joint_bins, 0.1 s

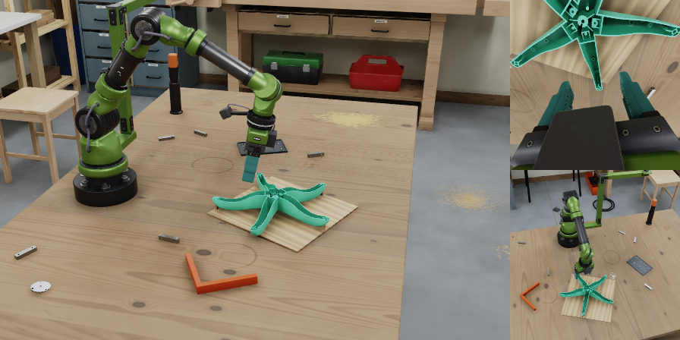R joints 8 30 10 92 -32 84 -31, 411 -11 122, -20 -4 -98, 19 -98 0, 70. Camera 788 -1380 809, -23 87 -44, 97 25 -1

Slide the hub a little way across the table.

128 128 128 128 128 128 128 190
